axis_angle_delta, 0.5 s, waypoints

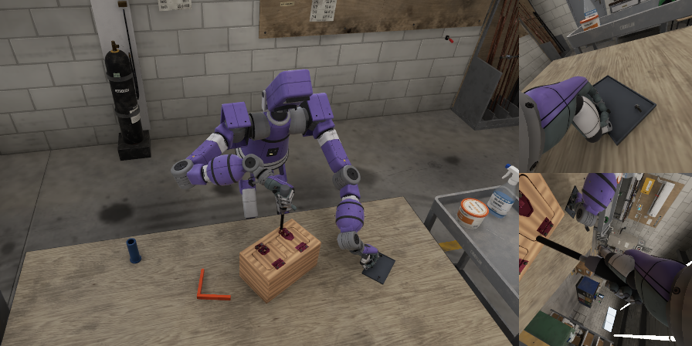R 571 -123 376, 93 -16 -33, 15 99 -7, 0, tips 65 96 78, 21 30 73, 6 27 62, -11 24 57. L 626 271 -2, 26 11 -96, 35 -94 -1, 0, tips 18 -40 105, 19 -55 106, 7 -44 64, -10 -43 57. Base. Camera 1484 -511 1386, -73 23 -64, 27 96 3

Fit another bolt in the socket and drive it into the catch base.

right position: 0.0 0.0 0.0; rotation: 0.19 0.98 0.00 0.3; thumb: 0.0 -0.1 0.2; index: 0.0 -0.1 -0.5; middle: 0.0 0.3 -0.2; ring: 0.1 0.2 -0.5
left position: 0.0 0.0 0.8; rotation: 0.02 0.04 -1.00 1.0; thumb: 0.0 -0.3 -0.1; index: 0.0 0.2 -0.1; middle: 0.0 0.0 0.1; ring: 0.0 0.0 0.0
base: 0.0 0.0 0.0
